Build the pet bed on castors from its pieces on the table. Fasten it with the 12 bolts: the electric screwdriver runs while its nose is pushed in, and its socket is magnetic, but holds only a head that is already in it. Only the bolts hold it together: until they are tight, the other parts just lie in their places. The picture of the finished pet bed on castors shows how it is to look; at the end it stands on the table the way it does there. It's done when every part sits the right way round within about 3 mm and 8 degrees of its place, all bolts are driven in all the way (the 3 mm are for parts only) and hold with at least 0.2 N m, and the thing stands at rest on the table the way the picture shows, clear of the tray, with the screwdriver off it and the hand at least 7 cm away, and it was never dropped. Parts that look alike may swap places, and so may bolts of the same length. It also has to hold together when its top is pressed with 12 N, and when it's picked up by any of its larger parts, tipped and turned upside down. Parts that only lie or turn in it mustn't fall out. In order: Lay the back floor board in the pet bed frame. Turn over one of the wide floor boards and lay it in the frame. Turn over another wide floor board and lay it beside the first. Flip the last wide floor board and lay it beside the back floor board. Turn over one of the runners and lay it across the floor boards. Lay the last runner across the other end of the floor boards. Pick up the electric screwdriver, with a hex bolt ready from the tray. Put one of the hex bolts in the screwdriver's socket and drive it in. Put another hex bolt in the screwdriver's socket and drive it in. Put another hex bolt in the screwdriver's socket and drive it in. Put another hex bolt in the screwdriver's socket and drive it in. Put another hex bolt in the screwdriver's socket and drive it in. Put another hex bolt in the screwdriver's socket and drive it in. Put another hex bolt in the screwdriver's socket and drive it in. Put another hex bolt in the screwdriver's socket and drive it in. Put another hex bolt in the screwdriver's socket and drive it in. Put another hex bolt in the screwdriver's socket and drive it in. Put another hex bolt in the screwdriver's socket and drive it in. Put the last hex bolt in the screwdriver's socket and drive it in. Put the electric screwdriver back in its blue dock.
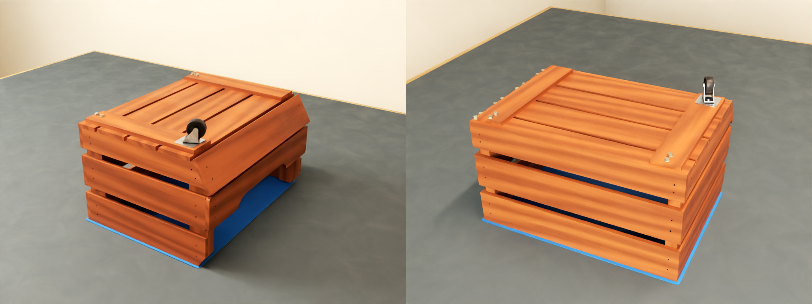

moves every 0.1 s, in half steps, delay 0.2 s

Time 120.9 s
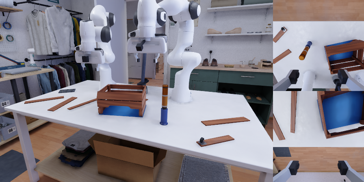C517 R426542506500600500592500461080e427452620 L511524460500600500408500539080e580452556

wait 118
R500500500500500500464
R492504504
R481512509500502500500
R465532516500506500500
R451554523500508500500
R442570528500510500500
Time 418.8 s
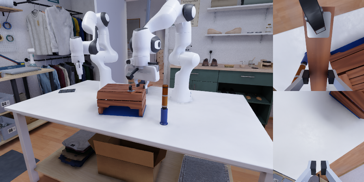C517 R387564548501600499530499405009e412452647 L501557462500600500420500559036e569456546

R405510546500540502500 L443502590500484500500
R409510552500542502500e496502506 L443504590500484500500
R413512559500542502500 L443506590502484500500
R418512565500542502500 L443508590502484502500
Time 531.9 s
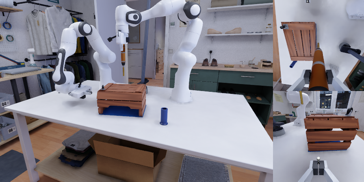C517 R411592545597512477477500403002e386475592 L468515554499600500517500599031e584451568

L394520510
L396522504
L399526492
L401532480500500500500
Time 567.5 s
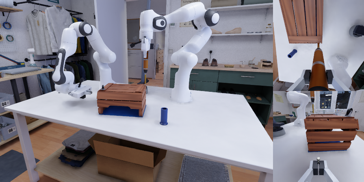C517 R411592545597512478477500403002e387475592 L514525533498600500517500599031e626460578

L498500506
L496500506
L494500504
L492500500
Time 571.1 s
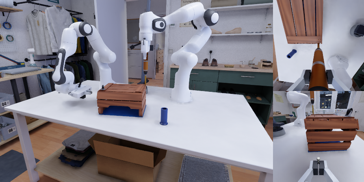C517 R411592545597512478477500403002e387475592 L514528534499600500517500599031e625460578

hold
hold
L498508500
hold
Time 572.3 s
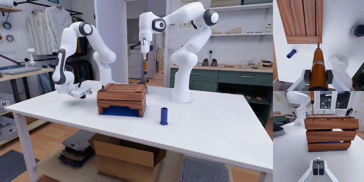C517 R411592545597512478477500403002e387475592 L514528534499600500517500599031e625460578

hold
hold
L500506500
hold
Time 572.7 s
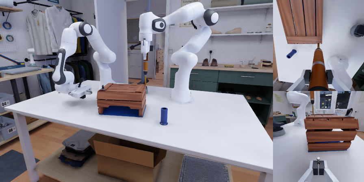C517 R411592545597512478477500403002e387475592 L514528534499600500517500599031e625460578

L500508500
hold
hold
hold
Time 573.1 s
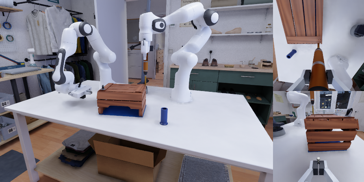C517 R411592545597512478477500403002e387475592 L514529534499600500517500599031e625460578

hold
hold
hold
L500506500
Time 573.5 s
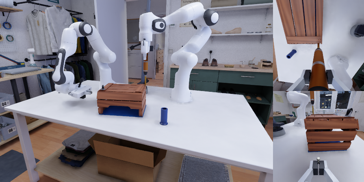C517 R411592545597512478477500403002e387475592 L514529534499600500517500599031e625460578

hold
hold
L500506500
hold
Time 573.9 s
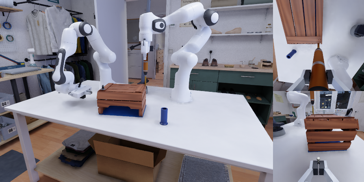C517 R411592545597512478477500403002e387475592 L514529534499600500517500599031e625460578

hold
hold
hold
hold
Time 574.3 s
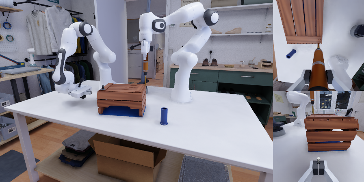C517 R411592545597512478477500403002e387475592 L514529534499600500517500599031e625460578

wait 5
L500496500
L498484502
L490472503
L478458501
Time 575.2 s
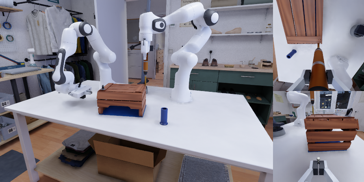C517 R411592545597512478477500403002e387475592 L514528534499600500517500599031e625460578

L454448505
L430442508
L412442509
L406446510
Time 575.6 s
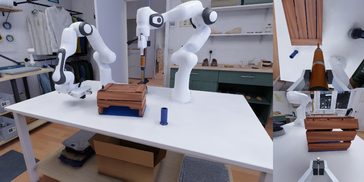C517 R411592545597512477477500403002e387475592 L505518535498600500517500599031e618456576

L404456510
L401464512500500502500
L399474512
L397482512
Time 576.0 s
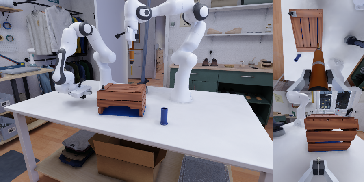C517 R411592545597512477477500403002e387474592 L484508537498600500517500599031e600451571

L397494512
L397504512
L397516512
L398528510
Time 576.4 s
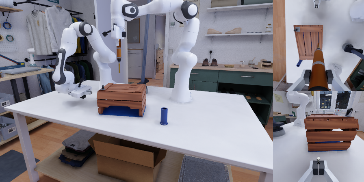C517 R411592545597512477477500403002e387474592 L462506540498600500517500599031e580451566

L403540512
L405546512
L409552512
L412556509
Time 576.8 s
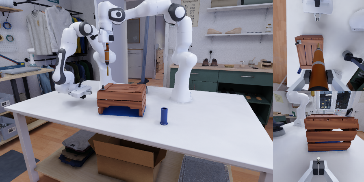C517 R411592545597512477477500403002e387475592 L441514542498600500517500599031e560456561

L416560509
L420562507
L424566507e428552498
L432564506
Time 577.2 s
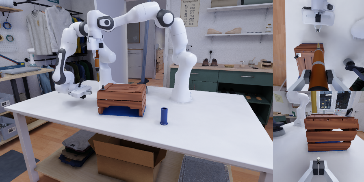C517 R411592545597512477477500403002e387475592 L423527544498600500517500599031e542465558

L452552507
L472534502
L488512501
hold
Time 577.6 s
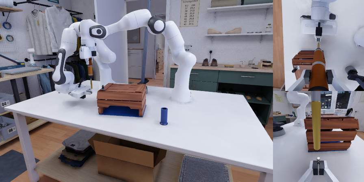C517 R411592545597512478477500403002e387475592 L412538545498600500517500599031e532474558

L500496500
hold
hold
hold
hold
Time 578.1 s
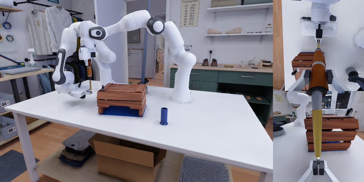C517 R411592545597512478477500403002e387475592 L411539545497600500517500599031e531475558

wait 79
L500500500
L500502500
L500506500
L500508498
L500508498
L502506500
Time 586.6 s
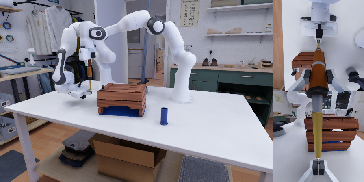C517 R411592545597512478477500403002e387475592 L411540545497600500517500599031e531475558

L502508500
L500510500
R500500500498500498500 L500510498
R502498500498500494500 L502514498
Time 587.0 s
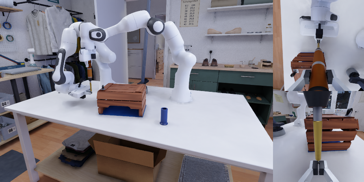C517 R411592545597512478477500403002e387475592 L412542545497600500517500599031e531475558

R502496500497500490500 L504516498
R502496500497500488500
R500496500497500490500
hold
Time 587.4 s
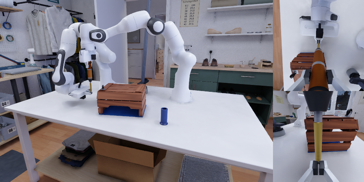C517 R412592545597507477477500403002e385477590 L412543545497600501517500599031e531475558

L502504500
L502500500
L500500500
L498500500
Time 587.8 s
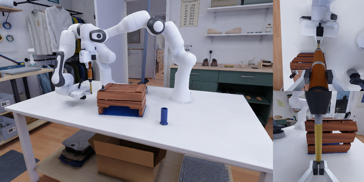C517 R412592545597504477477500403002e384478590 L412543545497600500517500599031e532474558

L498500502
hold
hold
hold
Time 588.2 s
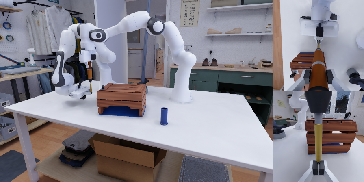C517 R412592545597504477477500403002e384478590 L412543545498600500517500599031e531475558

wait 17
R500500500500500500516
hold
hold
hold
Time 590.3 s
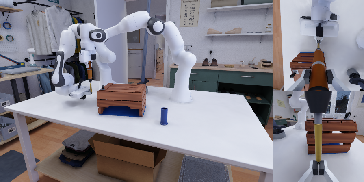C517 R411592545597504477477500403009e384478590 L412543545498600500517500599031e531475558

L500496498
L500486500
L500474500
R490500503 L502460498
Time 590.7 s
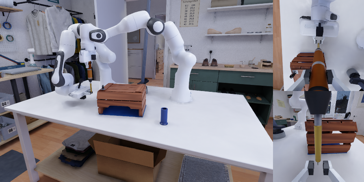C517 R412592545597504477477500403018e384478590 L412543545498600500517500599031e531475558

R478498505 L506448498
R463496516502496502500 L526436494
R452496531502492508496 L548426491
R441496552503486516500 L567426486
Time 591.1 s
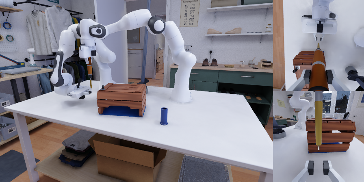C517 R407592547598505479479500402018e383478591 L414533545498600500517500599031e534472558

R436498570503478524500 L581436485
R435500580502474530496 L589448485
R433502584502470534496 L593452482
R431502584500468536500 L595460482
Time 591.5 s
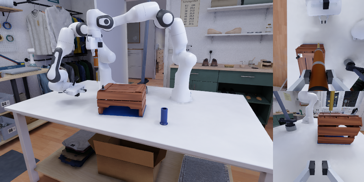C517 R394591560598520492492499400011e384473597 L430519542497600500517500599031e551460559

R429502580498466536500 L599466480
R424504575496464538500 L599472480
R420506569494464538500 L601474482
R416508565492464539500 L601480482
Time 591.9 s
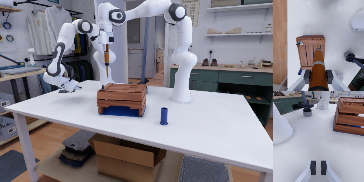C517 R379592577588545513515499401010e388467603 L451512538497600500517500599031e570453563

R414510563490464541500 L601482482
R411510559486462541500 L603488480
R407512558482462539500 L603490478e589502517
R409516560480462539500 L603496478
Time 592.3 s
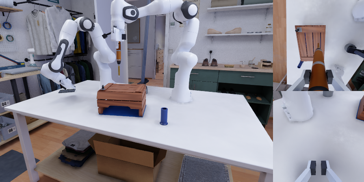C517 R360594591567569529540499408010e391463609 L473509534497600500517500599031e590450568

R412518561478462539500 L603500480
R414520563474460538500 L603506480
R418524567470460536500 L599514480
R424528571468460534500 L591528480
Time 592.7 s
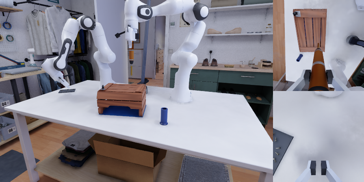C517 R341597604537588530564499423010e392460615 L495510530497600500517500599031e609453573

R430530572466462532500 L581540485
R440532570466464528500 L556542491
R448532567467466524500 L526532494
R459532557473472520500 L508520498
